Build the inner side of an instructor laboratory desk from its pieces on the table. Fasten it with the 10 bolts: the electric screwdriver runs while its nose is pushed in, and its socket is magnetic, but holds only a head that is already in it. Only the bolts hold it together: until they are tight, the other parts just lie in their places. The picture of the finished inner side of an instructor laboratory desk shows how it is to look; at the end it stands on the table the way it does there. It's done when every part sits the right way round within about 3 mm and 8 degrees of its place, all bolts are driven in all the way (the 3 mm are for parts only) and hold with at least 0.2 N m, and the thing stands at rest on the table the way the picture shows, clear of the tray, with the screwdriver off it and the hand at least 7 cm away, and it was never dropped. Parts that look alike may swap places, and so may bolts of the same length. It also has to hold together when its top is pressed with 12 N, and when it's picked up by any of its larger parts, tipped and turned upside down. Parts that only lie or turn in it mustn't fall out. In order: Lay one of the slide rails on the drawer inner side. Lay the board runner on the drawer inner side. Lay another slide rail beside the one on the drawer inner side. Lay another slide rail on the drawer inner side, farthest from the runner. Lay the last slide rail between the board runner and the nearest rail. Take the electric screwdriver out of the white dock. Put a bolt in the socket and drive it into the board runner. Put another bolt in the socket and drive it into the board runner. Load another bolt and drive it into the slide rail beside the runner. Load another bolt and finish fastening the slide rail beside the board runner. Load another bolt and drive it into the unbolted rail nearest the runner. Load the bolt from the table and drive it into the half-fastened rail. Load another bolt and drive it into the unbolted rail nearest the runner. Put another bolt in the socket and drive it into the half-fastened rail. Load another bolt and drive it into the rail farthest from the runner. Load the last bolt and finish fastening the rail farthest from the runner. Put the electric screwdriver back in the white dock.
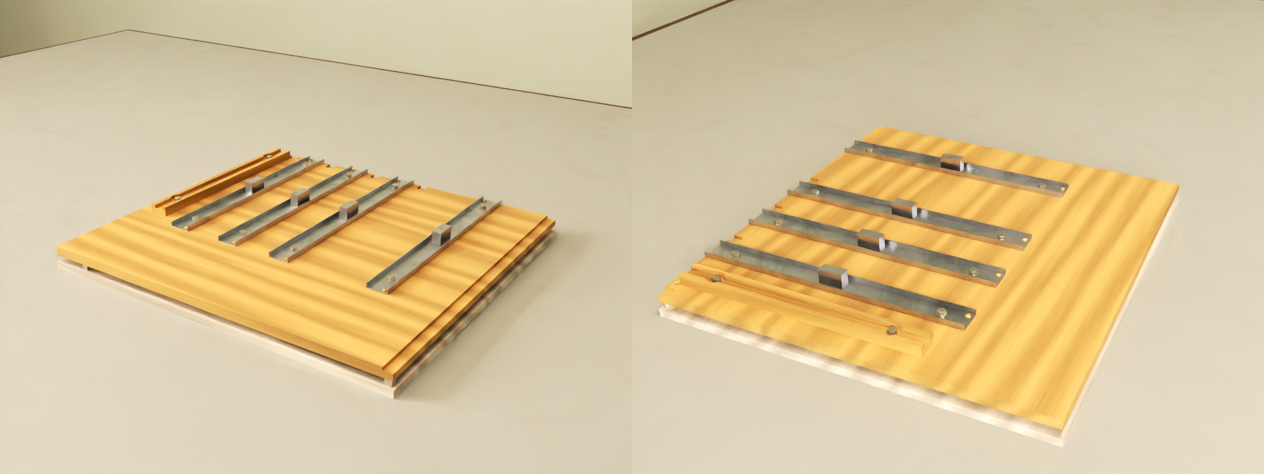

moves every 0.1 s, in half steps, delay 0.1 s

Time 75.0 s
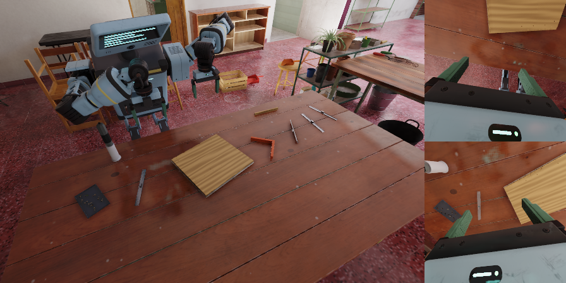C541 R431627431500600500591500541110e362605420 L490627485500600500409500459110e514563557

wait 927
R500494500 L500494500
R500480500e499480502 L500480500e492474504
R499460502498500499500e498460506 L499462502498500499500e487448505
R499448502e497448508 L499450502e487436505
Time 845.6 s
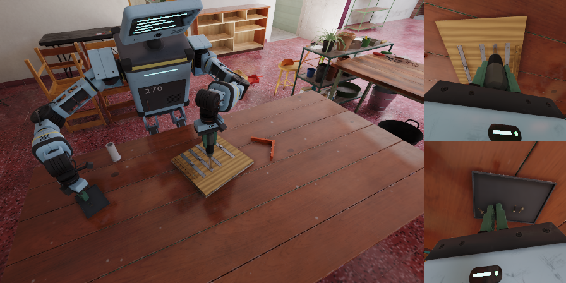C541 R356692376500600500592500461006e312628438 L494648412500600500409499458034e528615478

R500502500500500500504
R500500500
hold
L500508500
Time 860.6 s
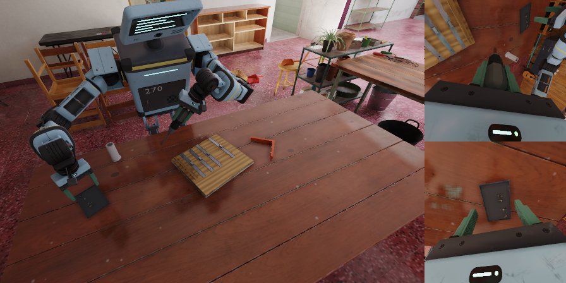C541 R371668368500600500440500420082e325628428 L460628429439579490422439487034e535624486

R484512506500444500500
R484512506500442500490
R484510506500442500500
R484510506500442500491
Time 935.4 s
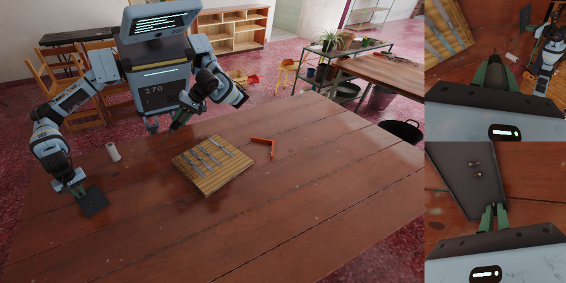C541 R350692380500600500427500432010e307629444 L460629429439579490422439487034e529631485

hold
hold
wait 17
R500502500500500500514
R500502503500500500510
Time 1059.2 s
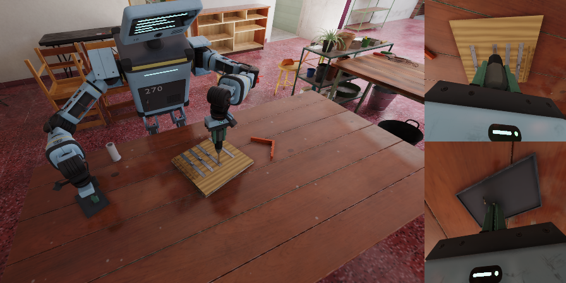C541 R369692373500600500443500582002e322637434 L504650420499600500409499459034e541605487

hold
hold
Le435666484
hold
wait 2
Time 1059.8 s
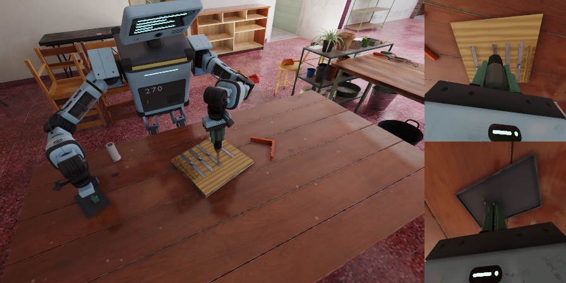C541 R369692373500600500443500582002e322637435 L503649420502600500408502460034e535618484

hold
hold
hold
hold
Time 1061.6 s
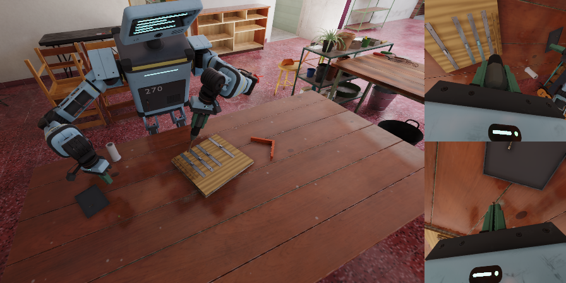C541 R385677387519598503405518525002e317634436 L478633425463593494411462474033e539614486

R542492537488446482500 L432478513489510529500
R542492537488448482500 L440482512490508528500
R541494536487448481500 L457486509492506519500
R544494535484448481500 L477490506495504511500
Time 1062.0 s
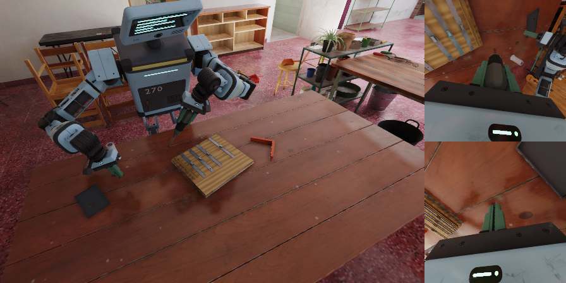C541 R395675395531595505406531483002e316635438 L464629428443582491420443484034e537620487

R544494535482448480500 L490496503
R542494537482450480500
R542492537479450481500
R542492537477452481500
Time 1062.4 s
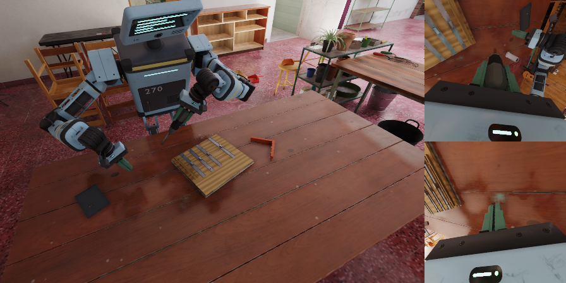C541 R404674403542591507426538444002e316637439 L461628429439579490422439487034e537622487

R542492537475452480500
R544492535476452478500
R544490535475454480500
R542490537473454479500
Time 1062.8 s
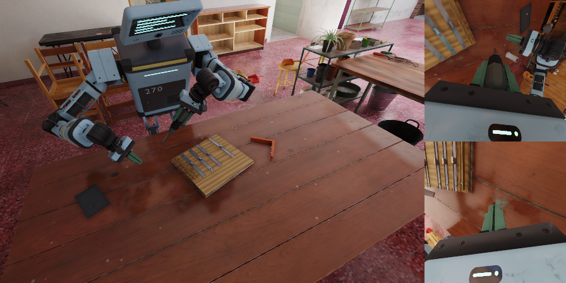C541 R414672411553585508458533415002e317639440 L461628429439579490422439487034e537622487

R541490539471454479500
R541492539469458478500
R541492539471460479500
R535494534474464482500
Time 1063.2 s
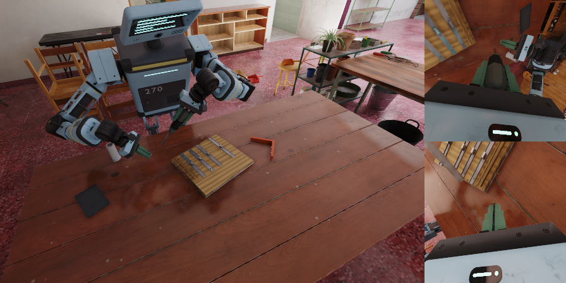C541 R423670420562578509494516401002e318642441 L461628429439579490422439487034e537622487

R526494523480476486500
R515496513489486492500
R505500506495494497500
R500500503498498499500
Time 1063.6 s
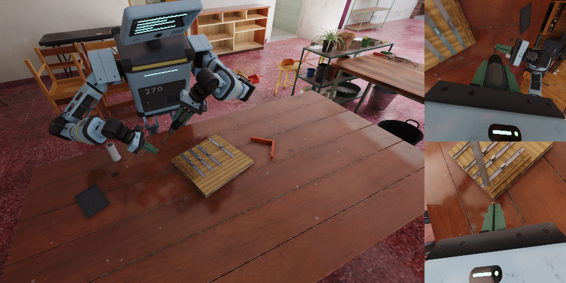C541 R429669425568572510515500401002e320645442 L461628429440579490422439487034e537622487

hold
hold
hold
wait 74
R507492500
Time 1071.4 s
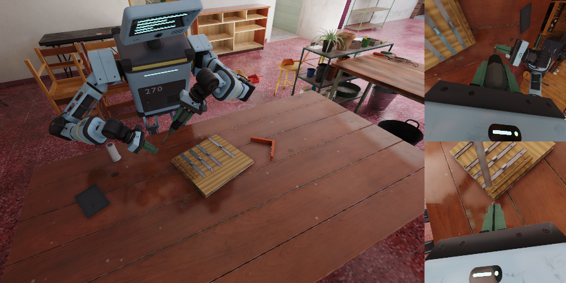C541 R429669425568572510516499401002e320645442 L461628429439579490422439487034e537622487

R516482501
R518478503
R518478503
R515482503
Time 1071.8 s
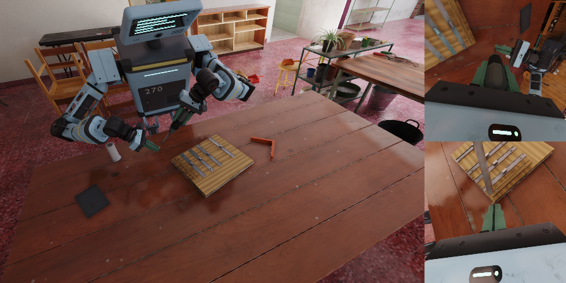C541 R432666426568572510516500401002e322645440 L461628429440579490422439487034e537622487

R512486501
R509486501
R507488500
R506490502
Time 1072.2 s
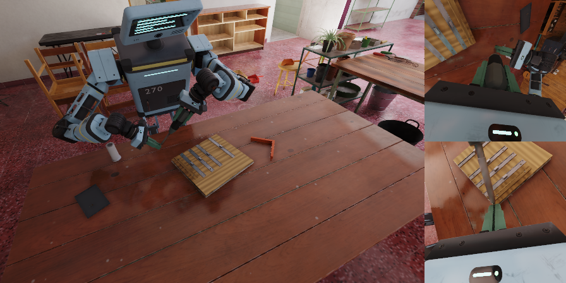C541 R435662426568572510516499401002e326646438 L461628429440579490422439487034e537622487

R509490501
R509488501
R509488501
L496502499500500503500
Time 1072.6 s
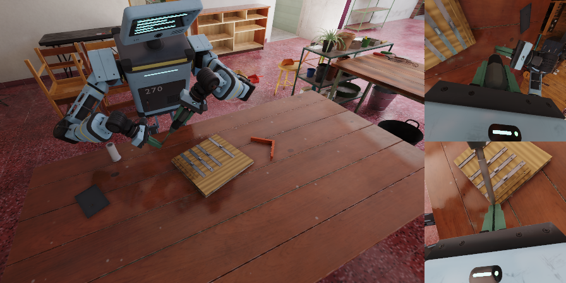C541 R436661426567573510515500401002e327646437 L461628429440579490422439487034e537621487

L494506501
L494504501
hold
R499498502
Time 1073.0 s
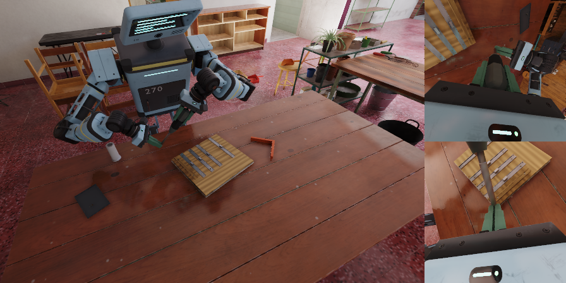C541 R436661426567573510516500401002e328646436 L461628429439579490422438487034e537622487

R497504500
R497502500500500497500 L497504500500500500500
hold
hold
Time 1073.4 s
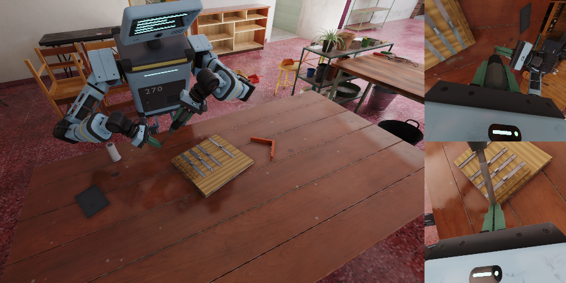C541 R435661426568572510516499401002e327646437 L461628429439579490422438487034e537622487

hold
Re503508507
hold
hold
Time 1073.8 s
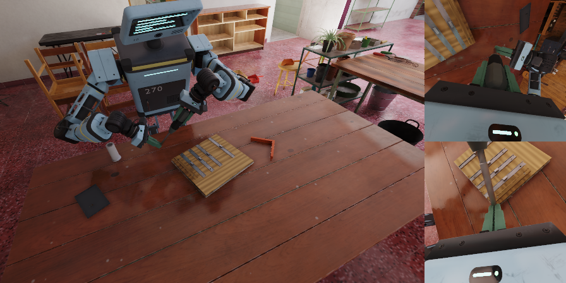C541 R435661426568572510515499401002e327646438 L461628429439579490423438487034e537622487

hold
hold
hold
hold
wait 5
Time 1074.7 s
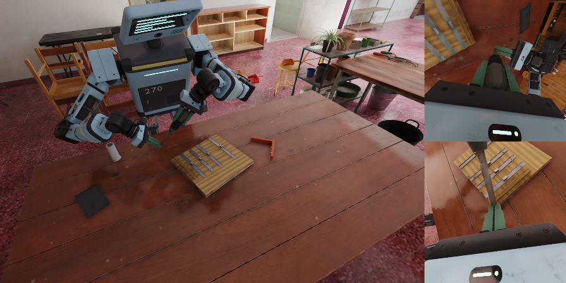C541 R435661426568572510516499401002e327647438 L461628429439579490423438487034e537622487

R500500500
hold
hold
hold
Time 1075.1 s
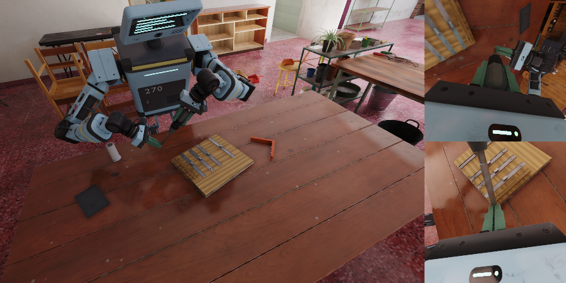C541 R435661426568572510516499401002e327647438 L461628429439579490423438487034e537622487

hold
hold
hold
hold
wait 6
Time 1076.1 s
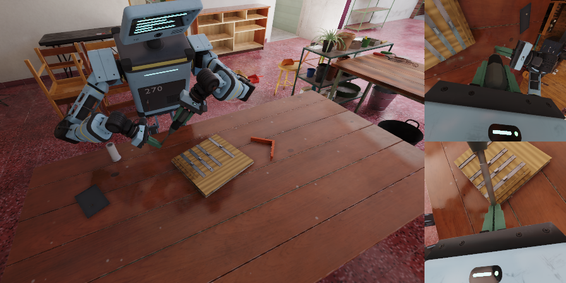C541 R435661426568572510516499401002e327647438 L461628429439579490422438487034e537622487

hold
hold
hold
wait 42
R500500500500500500514
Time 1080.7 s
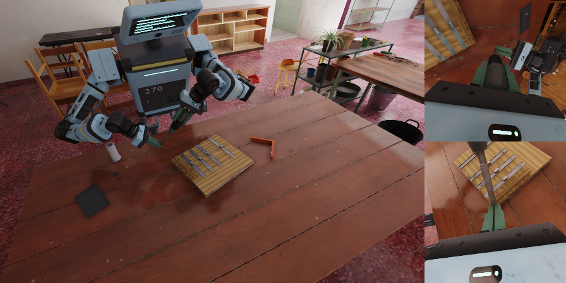C541 R435661426568572510516499401002e327647438 L461628429439579490422438487034e537622487

R500502500500500500507
R499504502
hold
hold
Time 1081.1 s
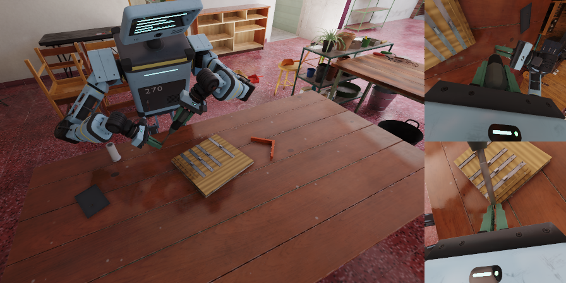C541 R435662426568572510516499401007e327647438 L461629429439579490422439487034e537622487

R493508500
R485518497
R470526487498498503500 L500496503
R454528475494496508500
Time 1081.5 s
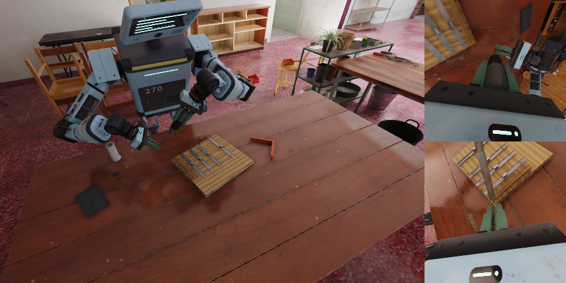C541 R433665426568572510516499401007e325647440 L461628429439579490422439487034e537622487

R439526458491492513500 L507500507501500498500
R429520441487490518500 L517504517503498492500
R425514433487488522500 L533506533506494485500
R428512432488486524500 L546506549509490477500
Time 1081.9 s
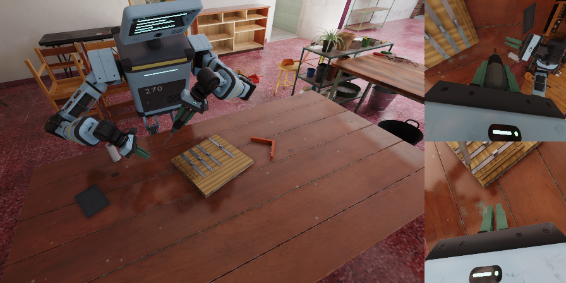C541 R419670415559580508522493403007e318641441 L463629432443582491420442485034e538621488

R428512432488484524500 L555508558511488471500
R428512432487484525500 L558510563510488468500
R427512430487486525500 L559510566510488468500
R427514430488486524500 L561510567509488467500e535464534
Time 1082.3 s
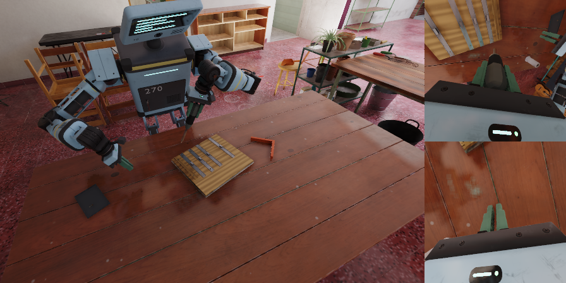C541 R403672400542590506535490407007e316634438 L475632445464593493411463474033e545616494

R424512430490484525500 L561510567509488467500e539446542
R421510428490484525500 L561508567509486467500e538434546
R422508426490484525500 L557508562506486470500e533434547
R423512429492484526500 L551516556506488475500e526452543
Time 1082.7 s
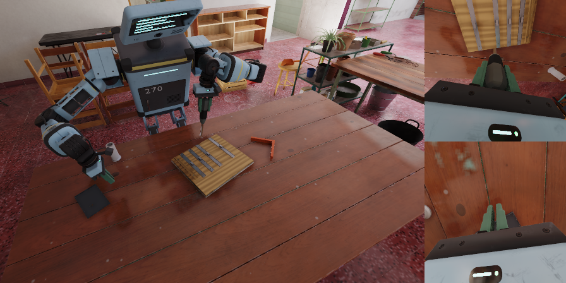C541 R386675384525597503548491413007e317630435 L489634459489599496408488463034e553606503

R424510430493484524500 L535522537503492482500
R427514434493482524500 L517526517501498491500
R436516441493486520500 L505516503
R451526456496490517500 L500508500
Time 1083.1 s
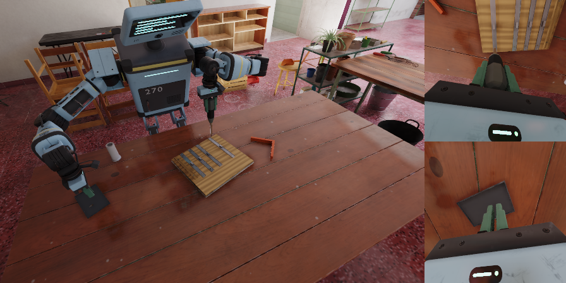C541 R369678369507600501560496420007e320629431 L495640466500600497409499459034e557601510

R471528472498494510500
R491528489
R498520499
R499510502499500502500
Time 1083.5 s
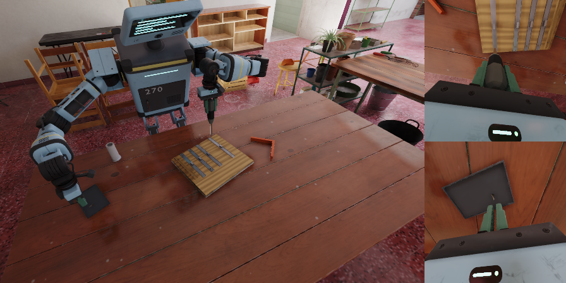C541 R364684364501600500563499422007e323629430 L495640466500600498409499459034e557602510

R500502500
hold
hold
hold
hold
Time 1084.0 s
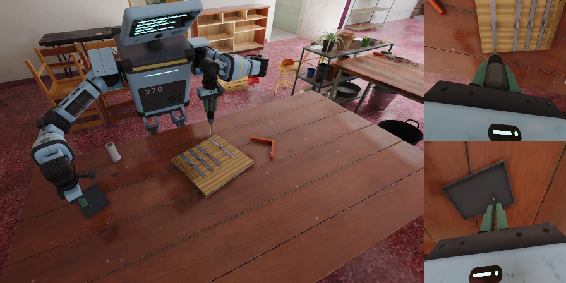C541 R364684364500600499563499422007e323630430 L495640466500600498409499459034e557602510

hold
hold
hold
hold
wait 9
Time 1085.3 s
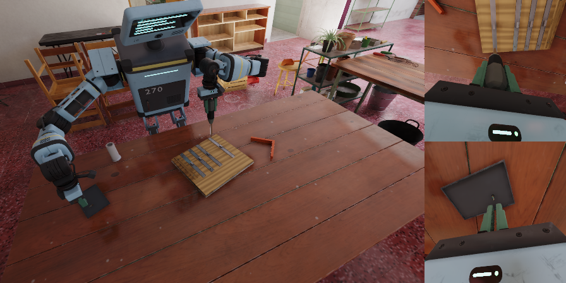C541 R364684364500600499563499422007e323630430 L495640466500600498409499459034e557602510

hold
hold
hold
hold
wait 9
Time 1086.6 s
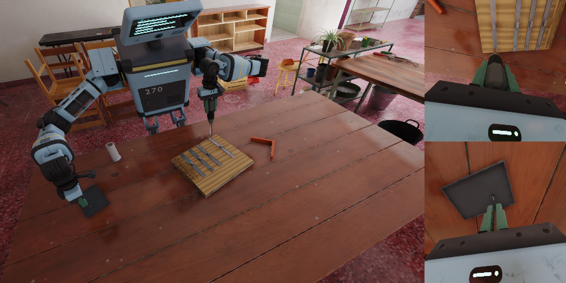C541 R364684364500600499563499422007e323630430 L495640466500600498409499459034e557602510

hold
hold
hold
hold
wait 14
